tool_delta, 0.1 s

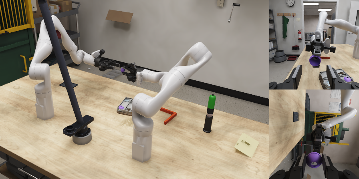R -45 725 1719, -83 5 56, -8 -100 -3, 34. L -119 718 1775, 85 0 -53, -53 0 -85, 52. Camera 917, 1 45 89, 100 -2 0

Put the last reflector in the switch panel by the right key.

R504494490512501485491 L501499484500500500500
